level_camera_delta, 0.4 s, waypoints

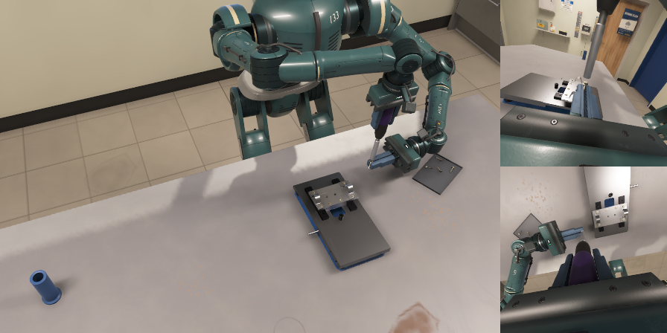R 337 797 858, -2 100 7, -93 0 -36, 35. L 346 962 860, -92 4 -39, -39 0 92, 3. Base. Camera 1091, 0 75 66, 100 0 0

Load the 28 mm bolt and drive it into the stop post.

R500508500498501500465 L500500500500500500497 B500500500
